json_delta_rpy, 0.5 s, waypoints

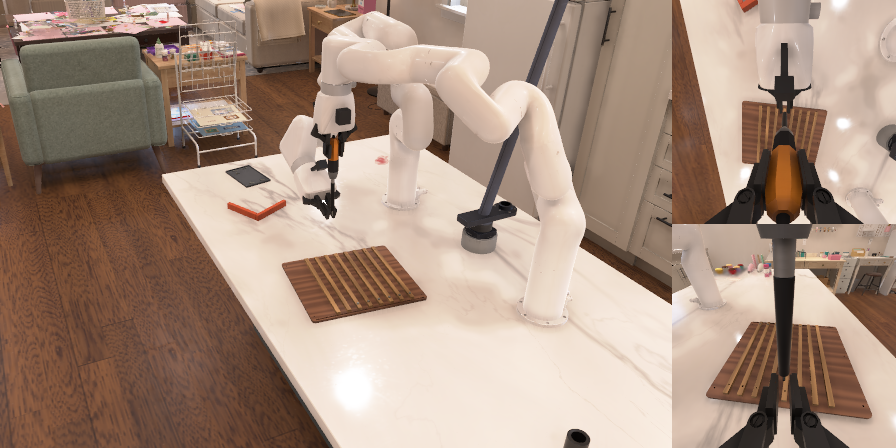R 411 -166 891, 0 93 -36, 100 0 0, 11. L 411 -140 1085, 1 -2 -100, -100 1 -1, 27. Camera 1141 1253 1740, -41 -77 -49, -89 46 2

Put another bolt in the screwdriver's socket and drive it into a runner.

{"right": {"position": {"x": 5.3, "y": -133.3, "z": -2.6}, "rotation": {"roll": -6.7, "pitch": 6.8, "yaw": -2.1}}, "left": {"position": {"x": 13.0, "y": 15.3, "z": -12.1}, "rotation": {"roll": 0.0, "pitch": 0.0, "yaw": 0.5}, "grip": 0.01}}
